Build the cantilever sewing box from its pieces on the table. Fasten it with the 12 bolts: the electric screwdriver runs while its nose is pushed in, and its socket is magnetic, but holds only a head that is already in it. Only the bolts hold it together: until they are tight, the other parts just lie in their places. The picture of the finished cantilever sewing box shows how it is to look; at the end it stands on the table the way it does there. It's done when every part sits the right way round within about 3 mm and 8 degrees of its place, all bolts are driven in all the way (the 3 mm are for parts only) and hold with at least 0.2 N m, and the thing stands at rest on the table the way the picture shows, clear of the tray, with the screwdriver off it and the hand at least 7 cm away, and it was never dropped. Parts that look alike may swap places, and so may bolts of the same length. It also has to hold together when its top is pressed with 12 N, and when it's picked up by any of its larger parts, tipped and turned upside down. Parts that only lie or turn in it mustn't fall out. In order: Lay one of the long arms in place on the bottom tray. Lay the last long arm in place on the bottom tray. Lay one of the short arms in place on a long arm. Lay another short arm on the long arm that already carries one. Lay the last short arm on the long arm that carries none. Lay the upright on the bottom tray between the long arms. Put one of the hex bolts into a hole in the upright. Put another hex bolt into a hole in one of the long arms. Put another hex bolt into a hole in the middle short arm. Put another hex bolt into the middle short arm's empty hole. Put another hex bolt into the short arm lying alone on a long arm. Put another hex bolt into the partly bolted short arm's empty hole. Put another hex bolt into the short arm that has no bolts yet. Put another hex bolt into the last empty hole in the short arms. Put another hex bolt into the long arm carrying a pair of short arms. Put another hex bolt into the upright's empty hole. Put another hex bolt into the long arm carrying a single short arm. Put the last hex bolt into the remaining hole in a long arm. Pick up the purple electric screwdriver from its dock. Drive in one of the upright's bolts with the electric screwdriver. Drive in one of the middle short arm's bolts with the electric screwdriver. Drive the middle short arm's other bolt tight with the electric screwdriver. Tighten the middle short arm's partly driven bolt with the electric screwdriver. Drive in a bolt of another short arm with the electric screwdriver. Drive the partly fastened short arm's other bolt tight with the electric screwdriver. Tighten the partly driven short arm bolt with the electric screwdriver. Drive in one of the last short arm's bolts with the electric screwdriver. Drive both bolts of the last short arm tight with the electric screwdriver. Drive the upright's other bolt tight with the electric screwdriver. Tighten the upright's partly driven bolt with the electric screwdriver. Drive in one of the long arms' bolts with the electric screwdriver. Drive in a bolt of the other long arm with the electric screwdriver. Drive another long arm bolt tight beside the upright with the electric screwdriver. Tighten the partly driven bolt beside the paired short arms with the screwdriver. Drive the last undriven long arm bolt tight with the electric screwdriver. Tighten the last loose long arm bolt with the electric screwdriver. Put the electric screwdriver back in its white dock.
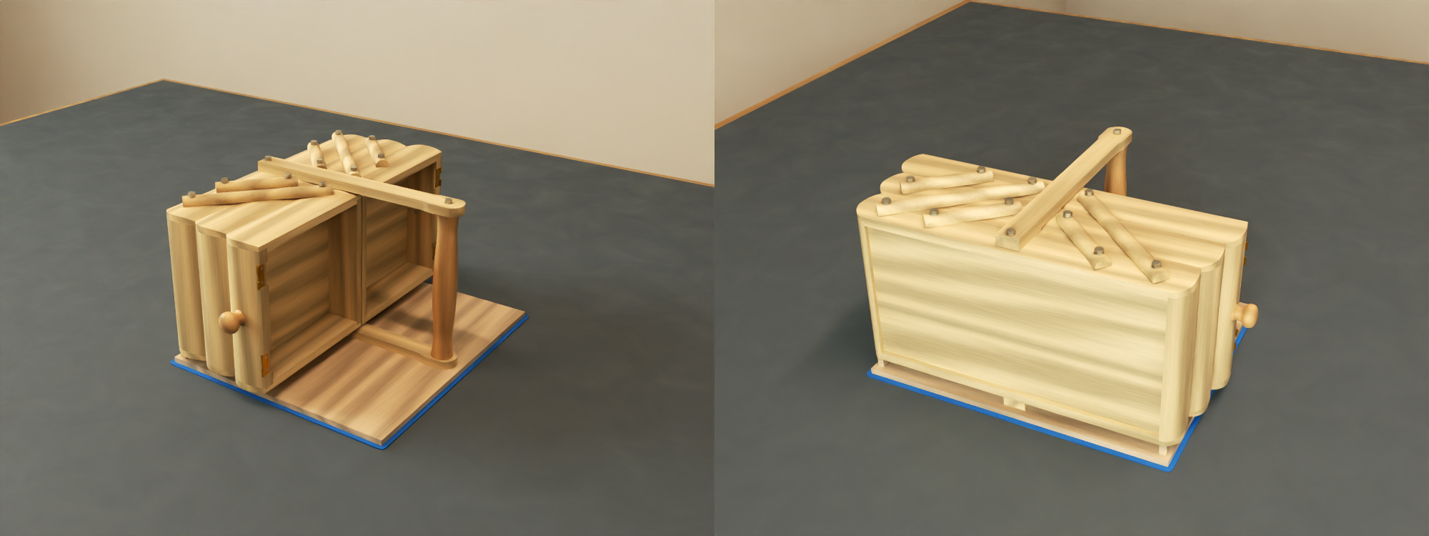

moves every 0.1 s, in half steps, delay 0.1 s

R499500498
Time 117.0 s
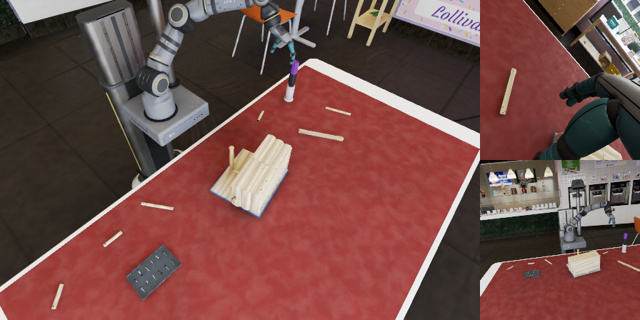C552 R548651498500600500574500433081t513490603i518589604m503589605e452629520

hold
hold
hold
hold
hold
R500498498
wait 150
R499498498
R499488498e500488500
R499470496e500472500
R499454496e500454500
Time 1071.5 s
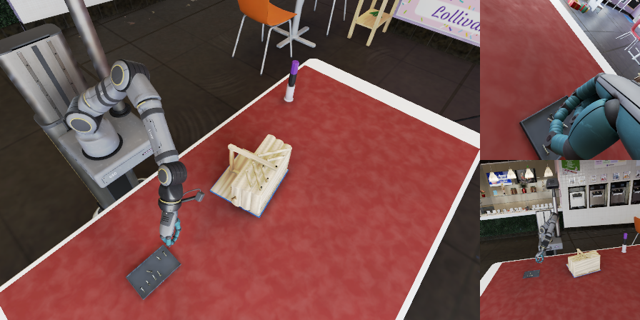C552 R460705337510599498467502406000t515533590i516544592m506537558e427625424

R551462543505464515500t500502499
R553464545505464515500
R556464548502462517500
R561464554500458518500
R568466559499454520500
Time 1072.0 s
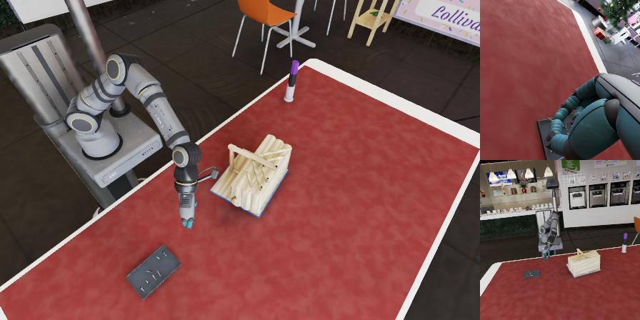C552 R472696347497600502495502400000t515533590i516544592m506537558e424622428

R575468565499450522500
R580468568497448522500
R583468573494444523500
R586470578491442522500
R585474582489442522500
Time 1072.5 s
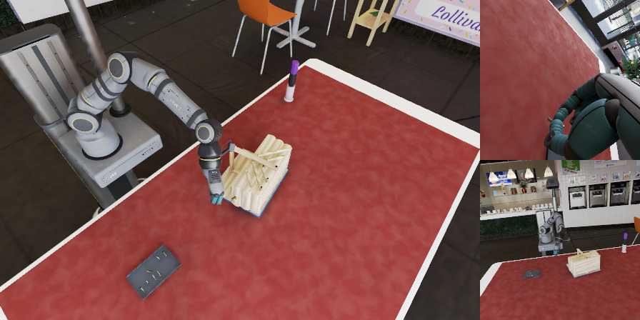C552 R490689363479598494535501406000t515533590i516544592m506537558e424622431

R583480583487442522500
R583484581485442521500
R584488579483442519500
R583492581482442516500
R581496583480440514500
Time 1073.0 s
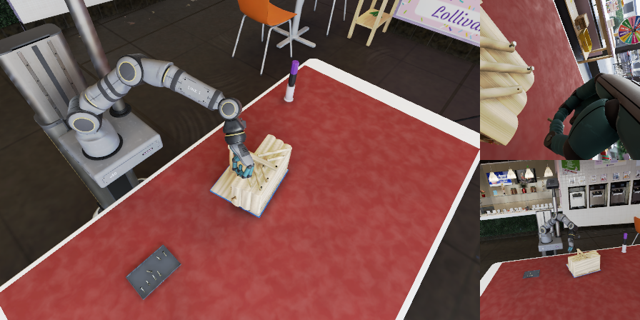C552 R509684381471591471572501431000t515534590i516544592m506537558e428627435

R578500580478440513500
R573504573477442511500
R566508567477444509500
R558514559478448505500
R550520551481452504500
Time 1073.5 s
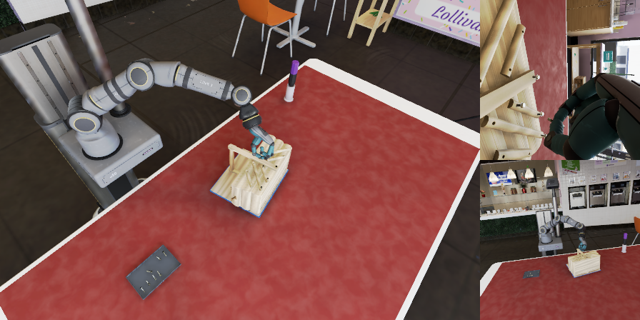C552 R526685398482581445595501470000t515534590i516544592m506537558e432633440

R540526540483458502500
R528530529487468501500
R517526516492480500500
R507516506
hold
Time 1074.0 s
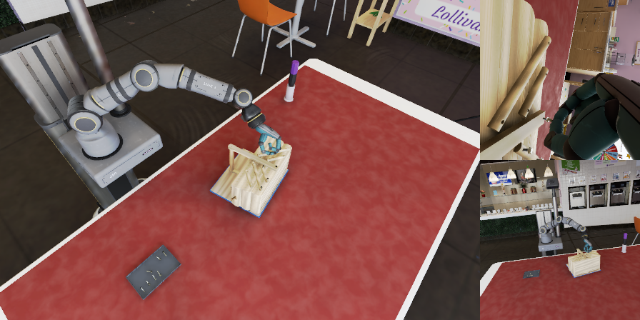C552 R534691405496574433600501495000t515534590i516544592m506537558e433637443

hold
hold
hold
Rt501501499
hold
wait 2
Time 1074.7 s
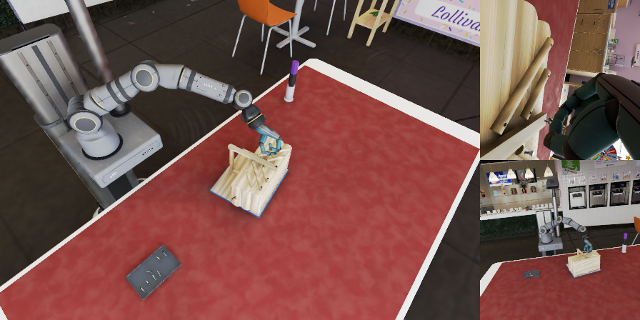C552 R534691405497574433600501496000t515533590i516544591m506537558e433637443

hold
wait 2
R498500500496500499500
R500500502490500500500
R500500502484500500500
R500498502481500502500
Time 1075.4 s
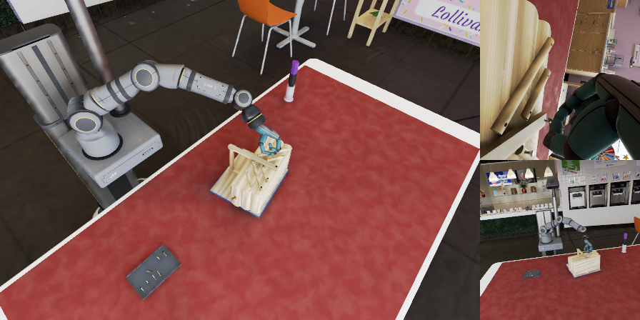C552 R534691405497572431600500496000t516533590i516544591m506537558e433638444

R500500502481500502500
R500498502482500500500
R500498502480500499500
R498498501480500499500
R498498501479500501500
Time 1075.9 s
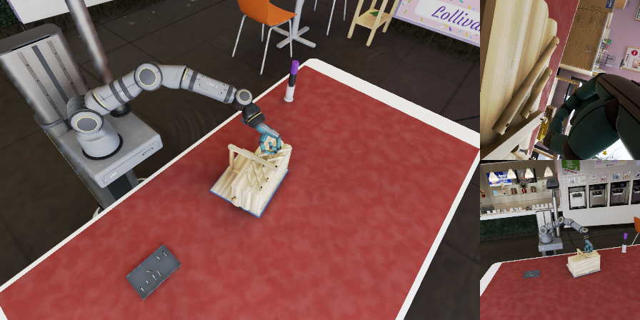C552 R534691406497562421600500496000t516533590i516544591m506537558e433641448

R498500501481500502500
R501500502481500502500
R500500502482500500500
R500498502480500499500
R500498502480500499500
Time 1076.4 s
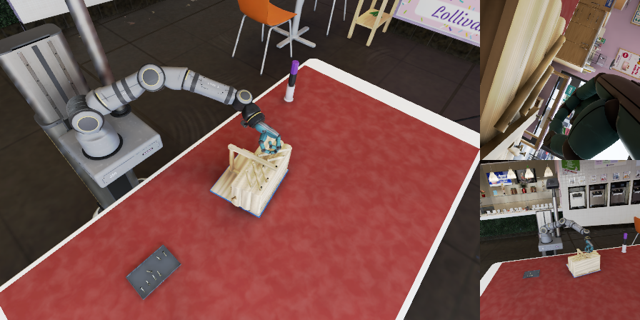C552 R534690406496549413600500496000t516533590i516544591m506537558e434646452

R500500500481500502500
R498500500481500502500
R498500500485500501500
hold
hold
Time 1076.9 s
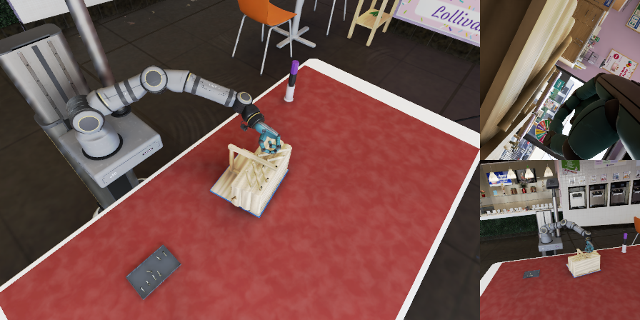C552 R534690406496535406600500496000t516533590i516544591m506537558e434651455

hold
hold
hold
Rt499502500
hold
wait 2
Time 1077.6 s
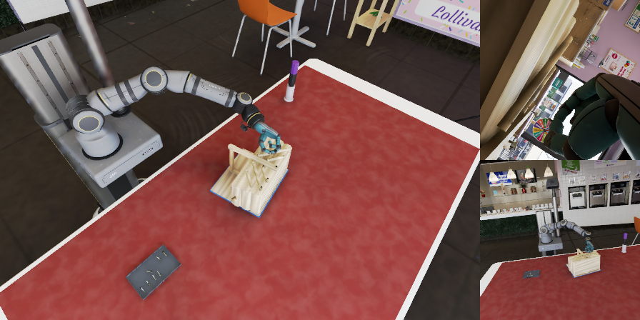C552 R534690406496534406600500496000t515534591i516544591m506537558e434651455

Rt500501499
hold
hold
hold
hold
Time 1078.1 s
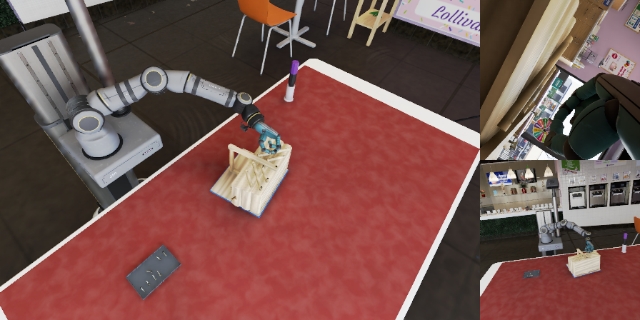C552 R534690406496534406600500496000t515534590i516544591m506537558e434651455

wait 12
Rt501501499
hold
hold
hold
hold
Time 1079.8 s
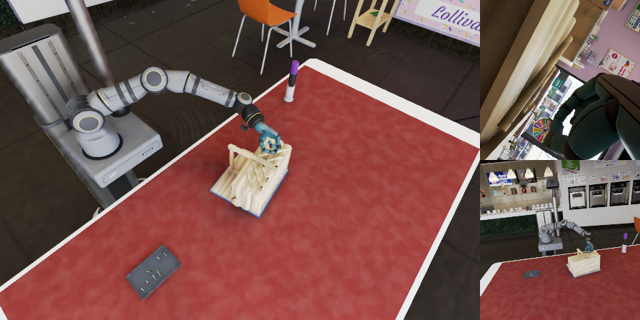C552 R534690406496534406600500496000t515533590i516544591m506537558e434651455

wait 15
R499502498
R499510498
R499518498
R501522496
R501520496
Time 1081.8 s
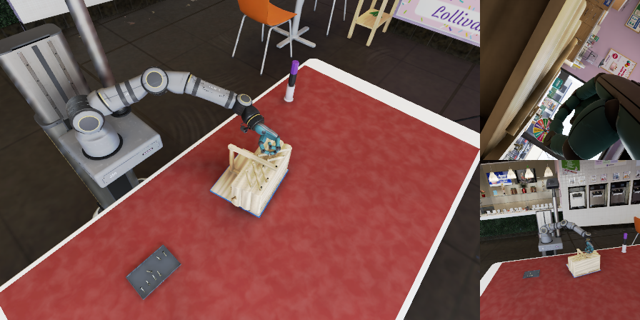C552 R534692406496534406600500496000t515533590i516544591m506537558e434652455

R499518498
R498514500
R498508500
hold
hold
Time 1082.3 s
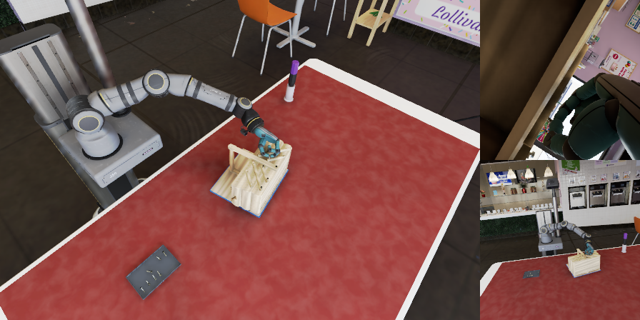C552 R534695406496534406600500496000t515533590i516544591m506537558e435654455

R499500498
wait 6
R499502498
hold
R500502498
Rt500502499
hold
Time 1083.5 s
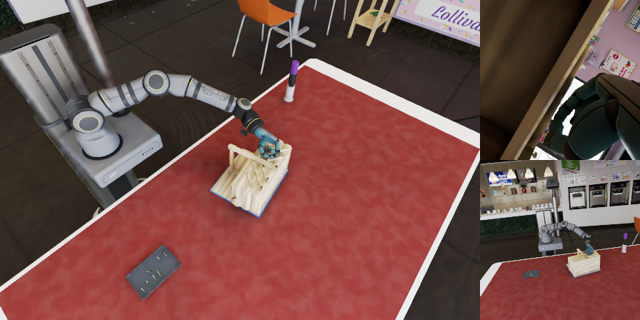C552 R534696406496534406600500496000t515533590i516544591m506537558e435655455

hold
hold
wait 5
R498502500
R498504500
hold
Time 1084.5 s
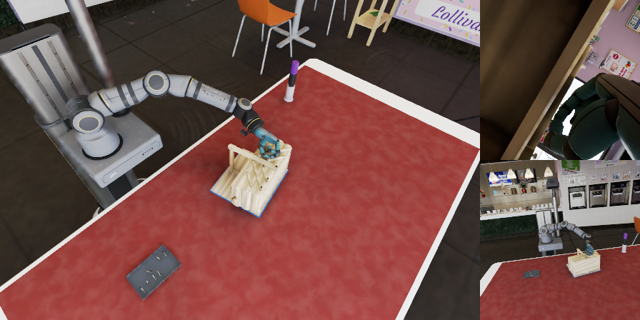C552 R534696406496534406600500496000t515533590i516544591m506537558e435655455

hold
hold
hold
hold
hold
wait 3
